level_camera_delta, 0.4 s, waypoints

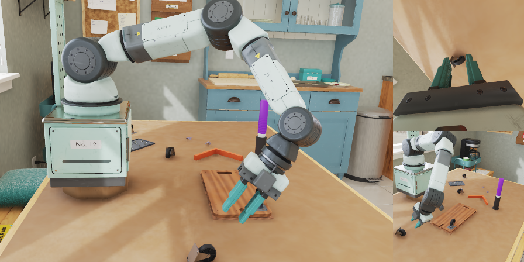R 99 360 691, -54 84 -5, 84 53 -11, 32. Camera 453, 1 26 97, 100 -4 0

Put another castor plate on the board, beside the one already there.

R479504477446552510500
